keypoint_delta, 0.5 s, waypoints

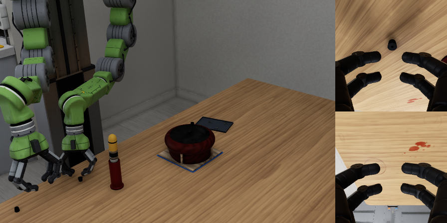R -360 654 933, 17 97 -19, 70 2 72, 30, tips 19 -23 131, 18 23 131, -18 23 131, -18 -23 131. L -351 847 1269, 1 95 -30, 100 0 2, 29, tips 18 23 131, 18 -22 131, -18 -23 131, -18 22 130. Base. Camera 883, -2 43 90, 100 4 0

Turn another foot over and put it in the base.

R499500500502500500502500500t500500500i500499500m500500500r500500500 L501531500495499499505499499t500498500i500502500m500503500r500498500 B500500500
